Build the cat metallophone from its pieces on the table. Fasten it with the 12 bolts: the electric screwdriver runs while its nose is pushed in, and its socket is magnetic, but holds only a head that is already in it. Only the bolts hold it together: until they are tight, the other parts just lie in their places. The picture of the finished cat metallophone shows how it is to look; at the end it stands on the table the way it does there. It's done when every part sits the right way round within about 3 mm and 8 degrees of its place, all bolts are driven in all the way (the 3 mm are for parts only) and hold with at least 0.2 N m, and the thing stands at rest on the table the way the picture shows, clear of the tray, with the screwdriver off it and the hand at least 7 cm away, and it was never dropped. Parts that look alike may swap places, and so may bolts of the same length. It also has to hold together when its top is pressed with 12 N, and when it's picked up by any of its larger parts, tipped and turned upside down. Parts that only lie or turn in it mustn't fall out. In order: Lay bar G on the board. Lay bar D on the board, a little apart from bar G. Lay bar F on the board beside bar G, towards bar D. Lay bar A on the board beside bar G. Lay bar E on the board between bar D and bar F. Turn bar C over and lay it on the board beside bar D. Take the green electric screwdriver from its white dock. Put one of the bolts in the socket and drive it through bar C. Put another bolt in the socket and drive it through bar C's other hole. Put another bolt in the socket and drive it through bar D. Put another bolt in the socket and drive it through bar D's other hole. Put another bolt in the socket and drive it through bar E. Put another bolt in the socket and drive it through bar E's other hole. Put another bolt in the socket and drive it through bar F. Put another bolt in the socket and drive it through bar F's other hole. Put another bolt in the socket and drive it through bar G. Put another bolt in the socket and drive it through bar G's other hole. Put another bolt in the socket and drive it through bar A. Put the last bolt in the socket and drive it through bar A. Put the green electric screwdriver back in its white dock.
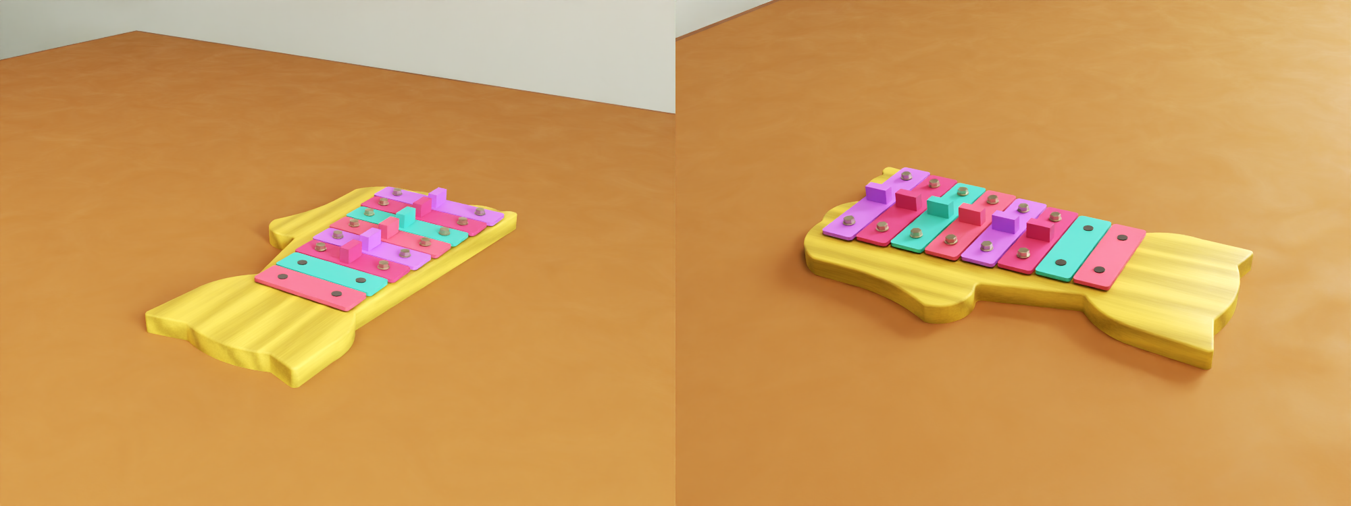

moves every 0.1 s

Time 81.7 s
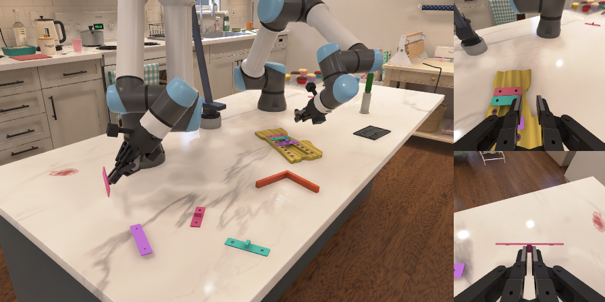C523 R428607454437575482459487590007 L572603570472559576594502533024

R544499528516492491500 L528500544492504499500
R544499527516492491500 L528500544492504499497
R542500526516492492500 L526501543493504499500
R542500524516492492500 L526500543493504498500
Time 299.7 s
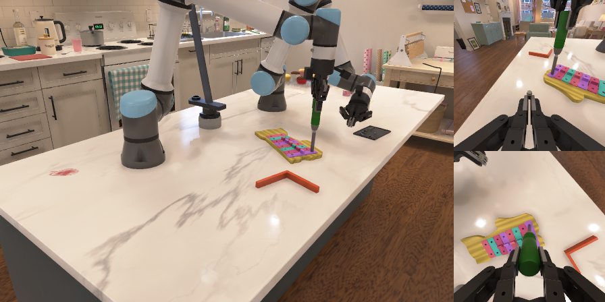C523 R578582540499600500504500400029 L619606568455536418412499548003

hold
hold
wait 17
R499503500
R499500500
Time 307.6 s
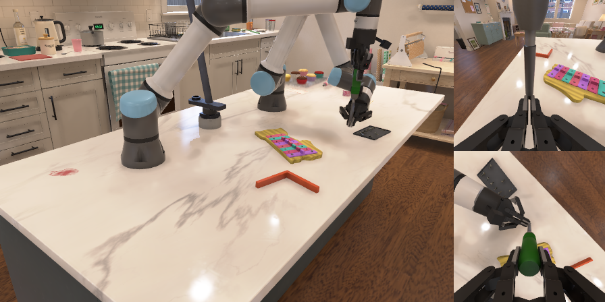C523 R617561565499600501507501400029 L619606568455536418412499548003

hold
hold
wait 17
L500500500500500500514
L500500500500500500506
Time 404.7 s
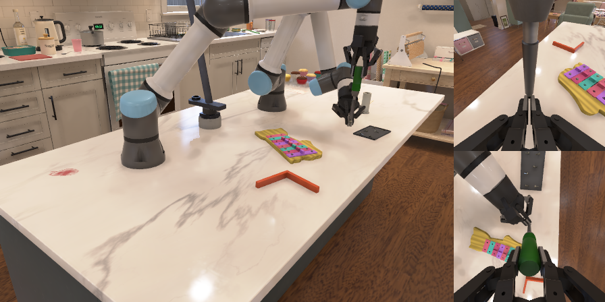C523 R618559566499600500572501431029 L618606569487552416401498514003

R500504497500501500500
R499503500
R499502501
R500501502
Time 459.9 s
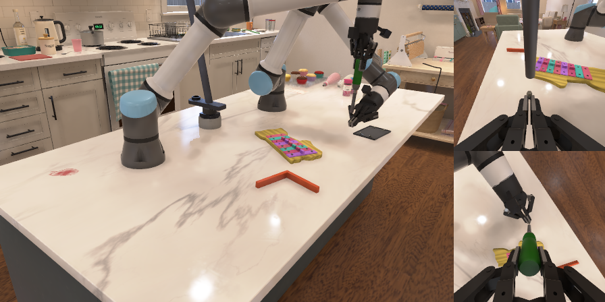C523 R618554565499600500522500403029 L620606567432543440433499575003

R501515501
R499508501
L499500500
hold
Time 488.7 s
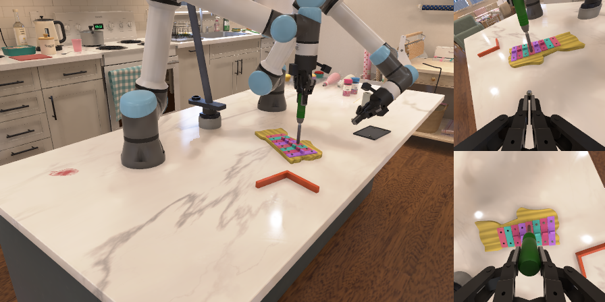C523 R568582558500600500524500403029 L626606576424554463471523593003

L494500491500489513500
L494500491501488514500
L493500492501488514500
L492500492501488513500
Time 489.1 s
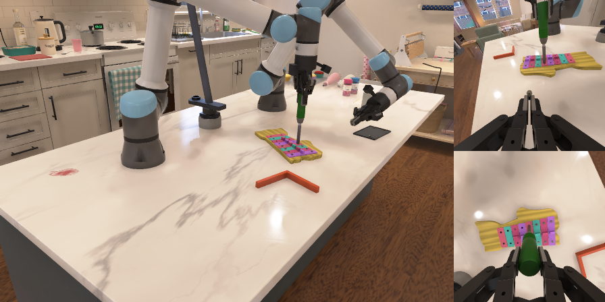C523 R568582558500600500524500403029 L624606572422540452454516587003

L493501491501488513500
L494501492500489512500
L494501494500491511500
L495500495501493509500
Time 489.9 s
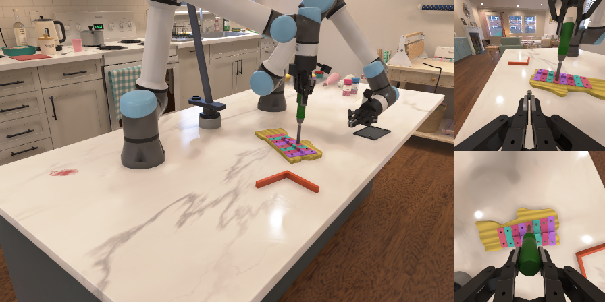C523 R568582558500600500524500403029 L620607567428522435433500574003

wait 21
R500503500
R500499500
R499496500
R499495500
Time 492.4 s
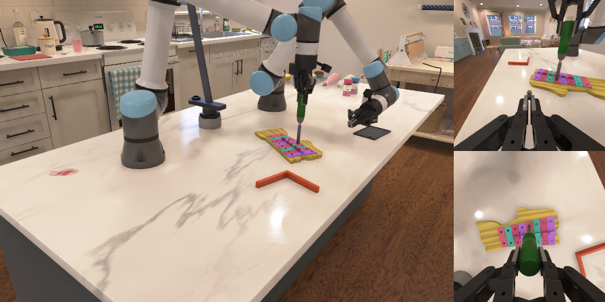C523 R568582558500600500524500403029 L620607567427523435433500574003

R500488500
R501481500
R503473500500499500500
R505465500
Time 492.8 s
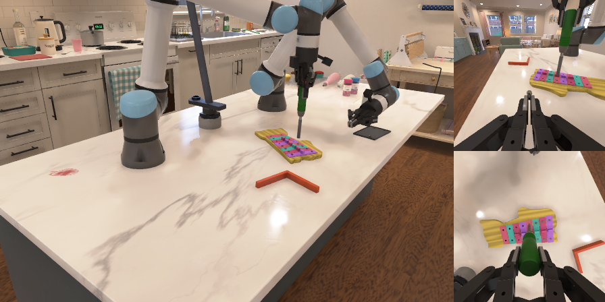C523 R569574558500600500525500403029 L620607567427523435433500574003

R514461502500498500500
R526464504500496500500
R536471506500494501500
R543480507500492500500
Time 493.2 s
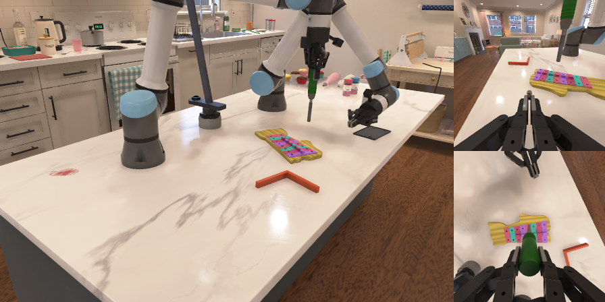C523 R579558560500600500530500405029 L620607567427523435433500574003

R546488507501492500500
R546490507501492500500
R547489507500492500500
R547489507500492499500
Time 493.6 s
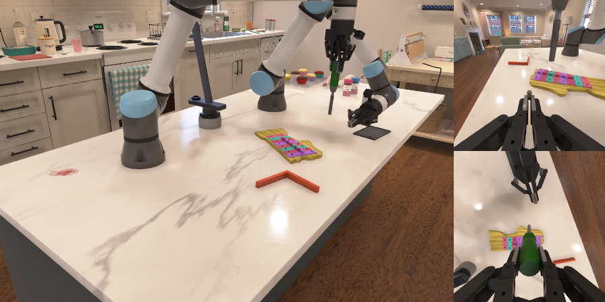C523 R599553563499600500542500409029 L620607567427523435433500574003

R546493507500492499500
R543498507500492499500
R531507506501495500500
R515516503501498500500
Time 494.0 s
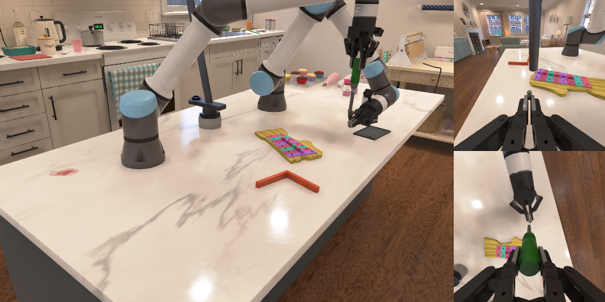C523 R616552566499600499551500414029 L620607567427523435433500574003

R504518500
R500512499
R499506499
hold
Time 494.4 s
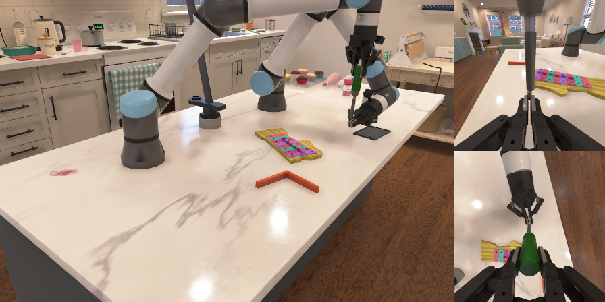C523 R618559566499600500552501414029 L620607567427523435433500574003

R500499500
hold
hold
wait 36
R500500499
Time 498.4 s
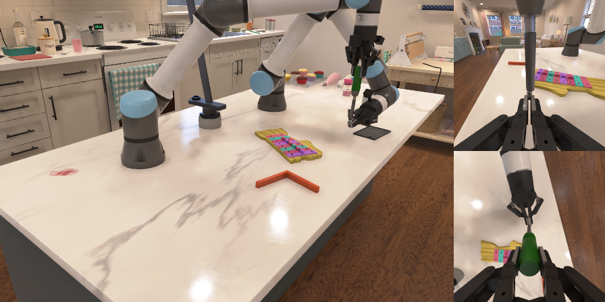C523 R618559566499600500552500414029 L620607567427523435433500574003

R499503498500499499500
R499504497
R500504498
R500503500
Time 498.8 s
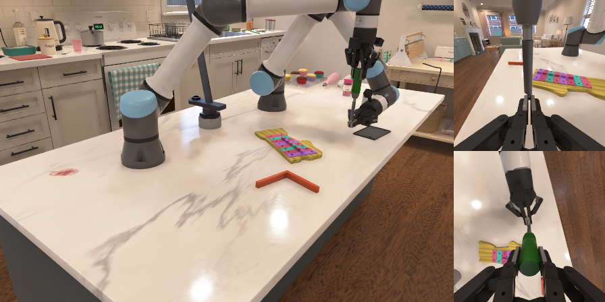C523 R618561565500600500552500415029 L620607567427523435433500574003

R499502501
hold
R500502500
R500503500
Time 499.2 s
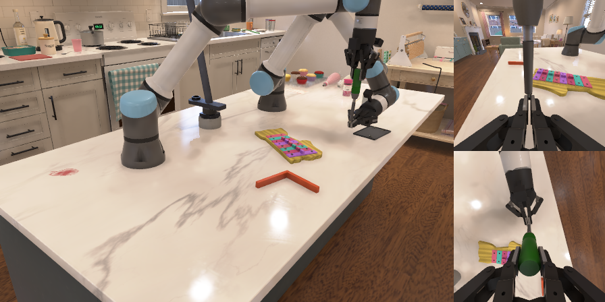C523 R618561565500600500552500415029 L620607567427523435433500574003

hold
hold
L500499500499500501500
hold
hold
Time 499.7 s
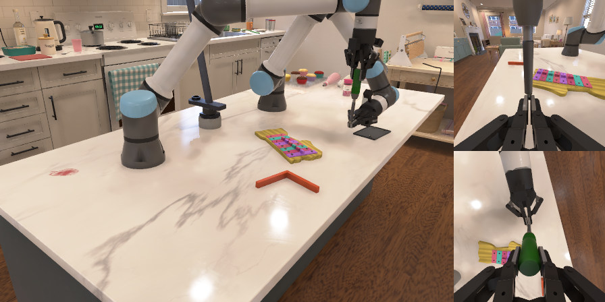C523 R617561565500600500552500415029 L620607567427522435433500574003

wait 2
R499501500
hold
R498501500500500501500
R498501500
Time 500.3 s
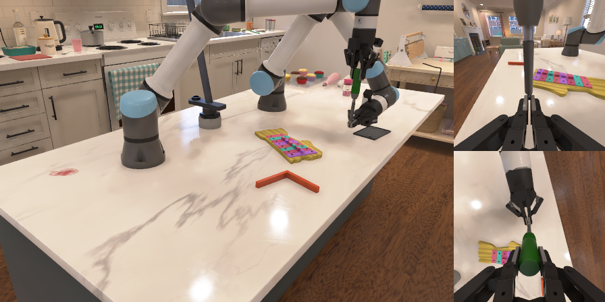C523 R617561565500600500552500415029 L620607567427522435433500574003

R499502500 L501499500
hold
hold
hold
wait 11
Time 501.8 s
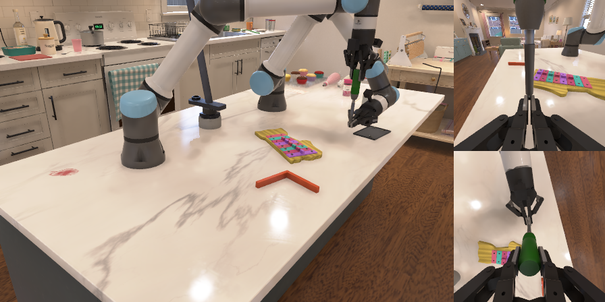C523 R617561565501600500552500415029 L620607567427522435433500575003

L500500500500500500514
L500500500500500500506
hold
hold
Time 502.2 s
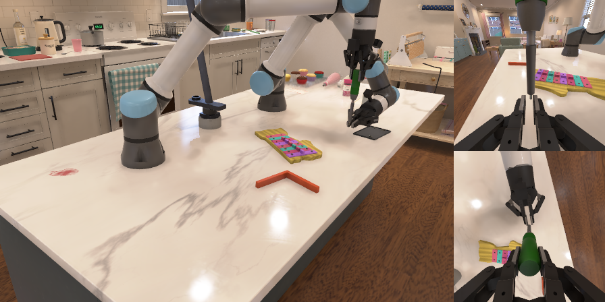C523 R617562565500600500552500415029 L620607567427522435433500575012

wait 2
L502500502
L507498507
R500497500 L512497511500501498500
R499492500 L517497514499504493500
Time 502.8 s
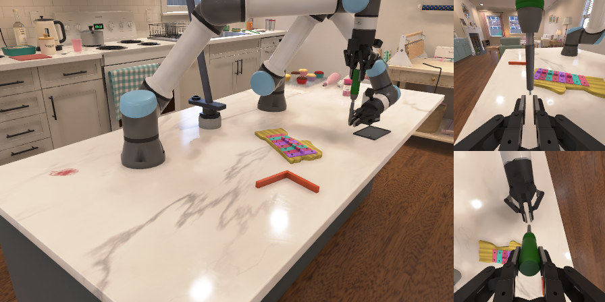C523 R617561565500600500552500415029 L623606570427523435434501575012

R494488499 L517498514499508489500
R481489498 L513499511498509486500
R468494496 L508500507498510485500
R458500496 L507501506498511484500
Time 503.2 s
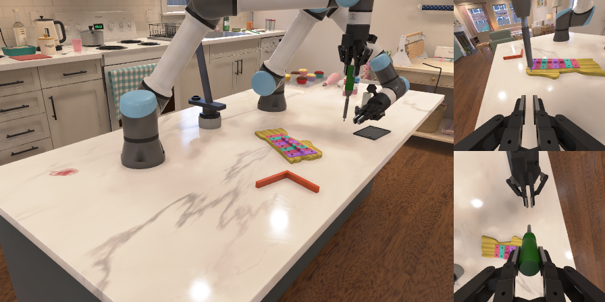C523 R609558564500600500552500415029 L628606575425536444445515582012

R453504496 L507502506498510484500
R451505497 L507502506498510484500
R452505497 L507501506499510484500
R451505496 L507501506499510484500
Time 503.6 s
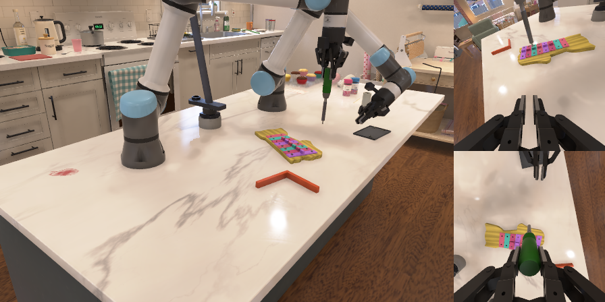C523 R588560563500600500552500415029 L632606578428552454464528589012

R450506496 L507501506498510484500
R451507496 L507502505498510484500
R452508496 L507502505498510484500
R453507495 L507502506498510484500
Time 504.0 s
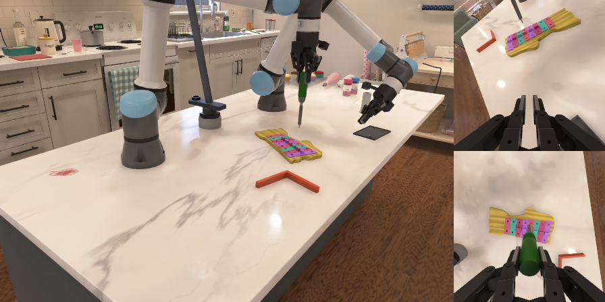C523 R569563561501600500552500415029 L635607580435565462483537591012

R458510494 L508502506499509484500
R468520495 L508502506499509484500
R480526497 L508501505498510484503
R492522499 L507502505498510484500
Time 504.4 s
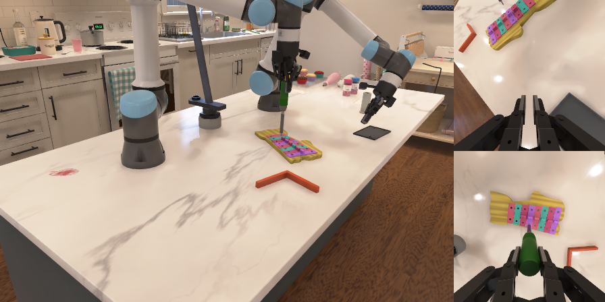C523 R552572558500600500552500415029 L639608583448580469509541591015

R498515500 L508501506498510484497
R500509500 L508502506498510484500
R500504500 L507502506498509484500
R500502500 L508501506499510484500
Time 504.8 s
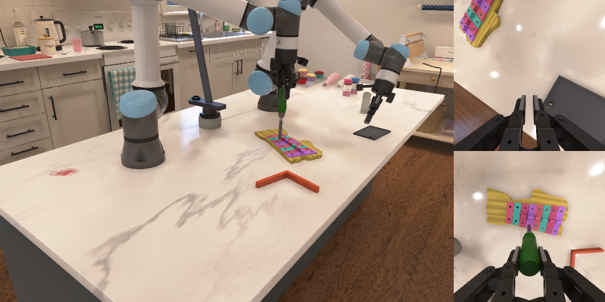C523 R551577558500600500552500415029 L642609586464589473532539586011

R500500500 L508500506499510484500
L508501505498510484500
L508502505498509484500
L508503505498509484500
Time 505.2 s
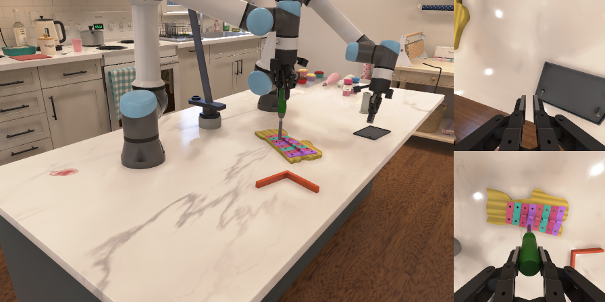C523 R551577558500600500552500415029 L645609588480595475551532580011

L508506505498510484500
L508509503498510485500
L508514501498508486500
L506521498499506490500
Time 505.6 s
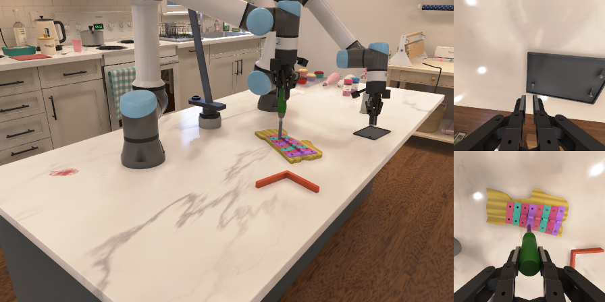C523 R551577558500600500552500415029 L649612590499596473568521570011

L504524495499504494500
L502520495
L500512497
hold
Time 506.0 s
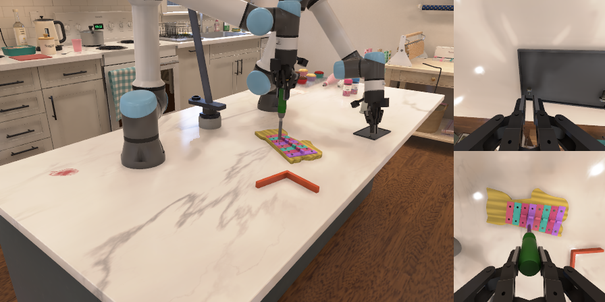C523 R551577558500600500552500415029 L651621588505596472573516567011

hold
hold
hold
hold
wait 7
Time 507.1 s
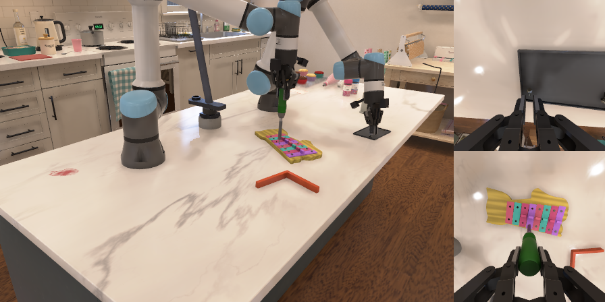C523 R551577558500600500552500415029 L650621588505596472573516567011

hold
hold
hold
hold
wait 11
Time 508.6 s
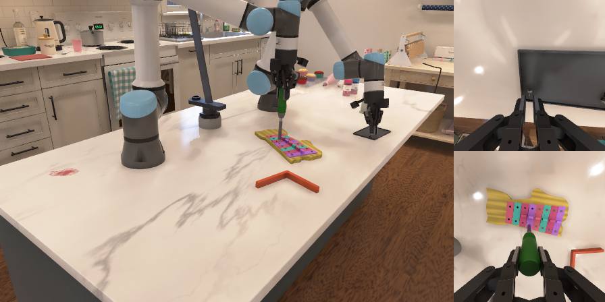C523 R551577558500600500552500415029 L650621588505596472573516567011

hold
hold
hold
hold
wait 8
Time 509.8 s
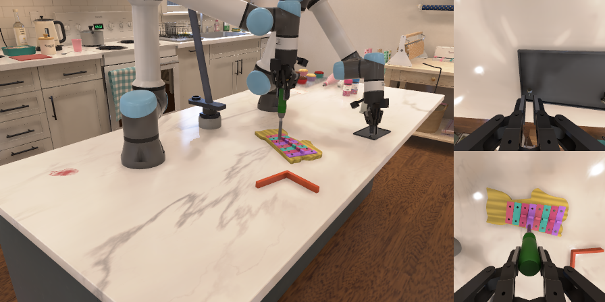C523 R551577558500600500552500415029 L650621588505596472573516567011

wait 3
L500501500
R501500499 L500502499
L501504499
L501504499
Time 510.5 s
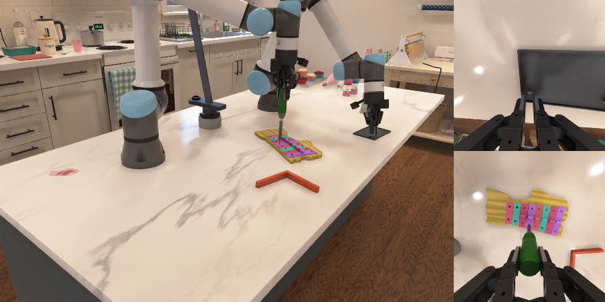C523 R551578558500600500552500415029 L651622588505596472573516567011

R500500500 L501504499
L500504499
R500501500 L500503499
hold
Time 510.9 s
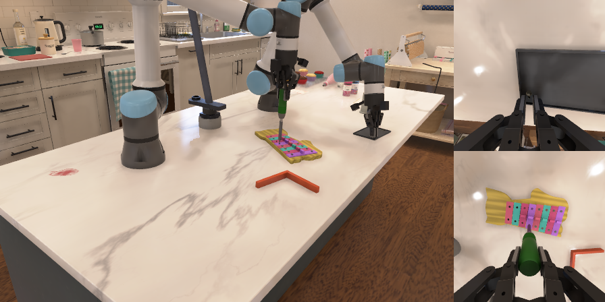C523 R551578558500600500552500415029 L651624587505596472573516567011

hold
R500500501
L500501500500500500494
R500501500 L500501500500500500494
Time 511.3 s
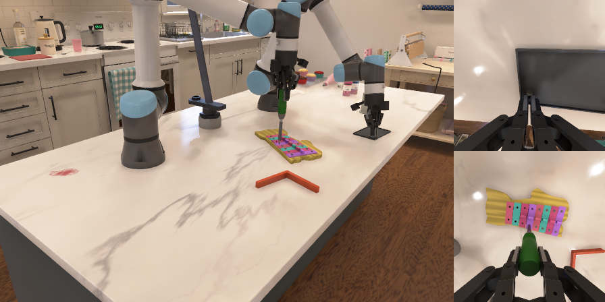C523 R551578558500600500552500415029 L651624587505596472573516567003

hold
R499501500
hold
R500500500
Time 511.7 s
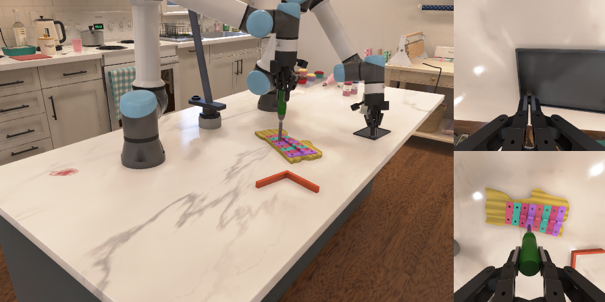C523 R551579558500600500552500415029 L651624587505596472573516567003

hold
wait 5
L500501500501501498500
R500500500 L501500501504501495500
R500501500 L502500502506502493500
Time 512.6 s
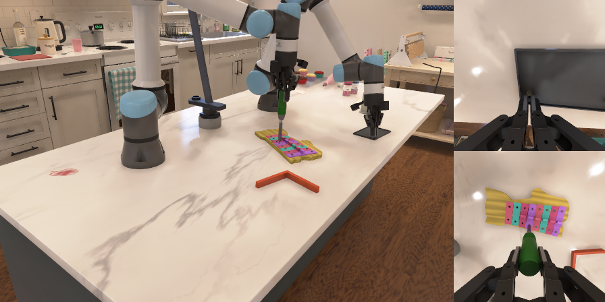C523 R551579558500600500552500415029 L651624587508596475574511566003

R500502500 L503499502507502492500
L502499502505502494503
R500501500 L501499500502501497500
R500501500 L500500499
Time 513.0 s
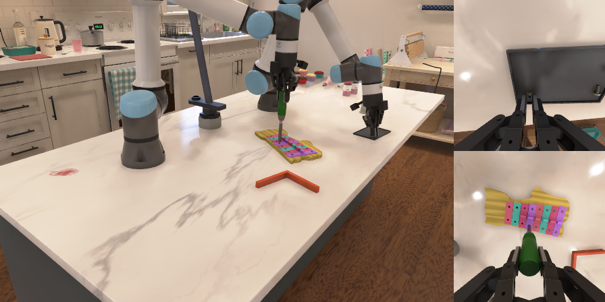C523 R551580558500600500552500415029 L652623588515597481576501565008

R500501500 L500502500
L500502500
R500500500
hold
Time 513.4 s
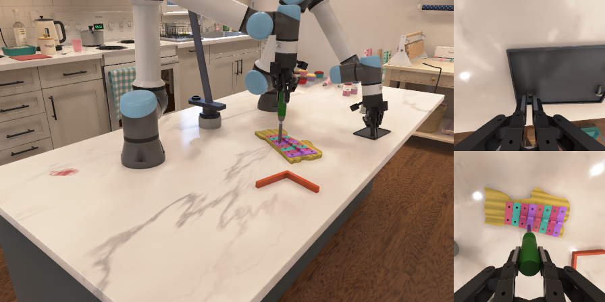C523 R551580558500600500552500415029 L652624588515597481576501565008

hold
L500500500500500500492
hold
hold
hold
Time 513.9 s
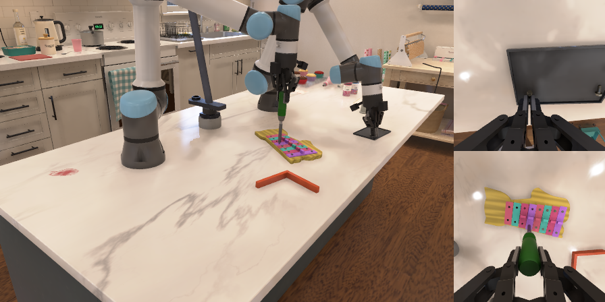C523 R551580558500600500552500415029 L652624588515597481576501565003

hold
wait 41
R500501500 L500496500
R500503500 L500489500
R500504500 L499478500500499501500
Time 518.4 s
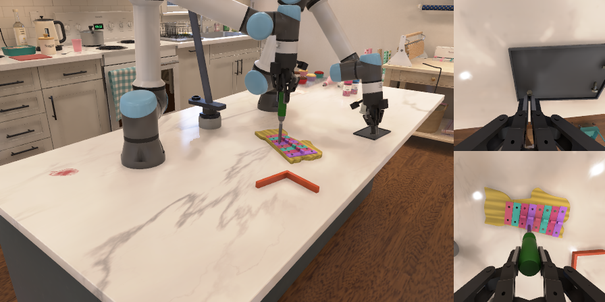C523 R551581558500600500552500415029 L652621588515597481576501565003

R500505500 L498468499501497503500
R500505500 L497468497501494507500
R500505500 L493477495501491511500
L490485494501488513500
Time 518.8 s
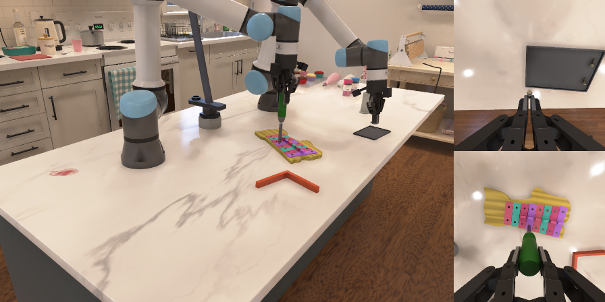C523 R551581558500600500552500415029 L649609586506598483568508573003

R500504500 L490490494502488513500
R500505500 L490494494502488514500
L489497494501488514500
L489499494501488514500
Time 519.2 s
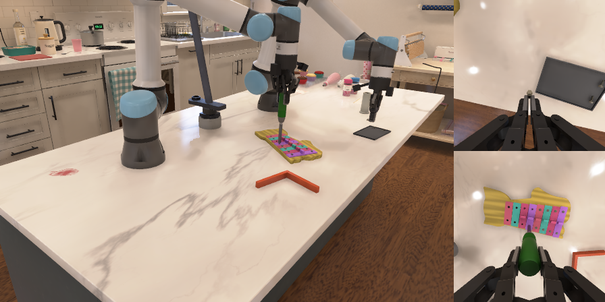C523 R551582558500600500552500415029 L644606584489598485550519585003

L490500494501488514500
L490500495501488514500
R500505500 L491500495501488513500
L490501494501488514500
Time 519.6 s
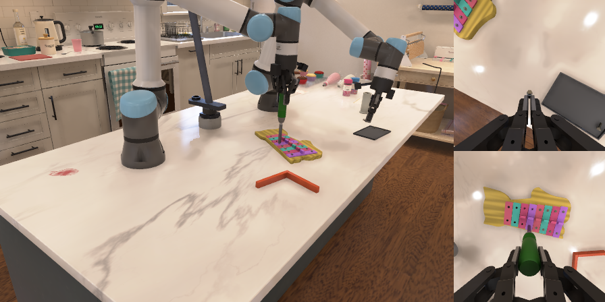C523 R551582558500600500552500415029 L641606582474595484532524592003

L490501494501488514500
L490500494501488514500
R500505500 L491500494501488513500
L491500493501488513500
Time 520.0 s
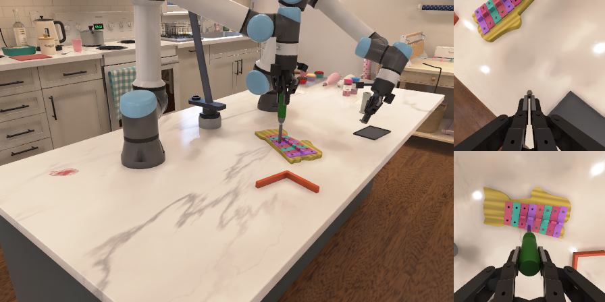C523 R551582558499600500552500415029 L636606578457588478506527596003

L490500493501488514500
L491500494501488514500
L491500495501488513500
L491500494501488514500
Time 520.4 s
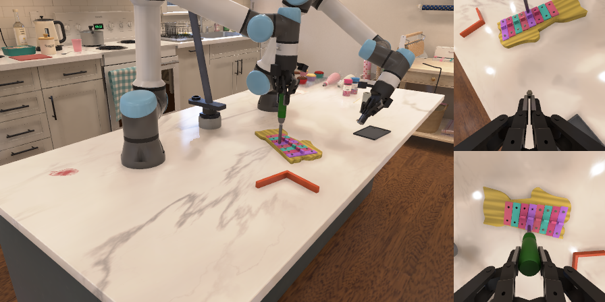C523 R551582558499600500552500415029 L632606576446579472486524596003

L491500494500488514500
L491500494500488513500
L490500494501488513500
L490500494501488513500
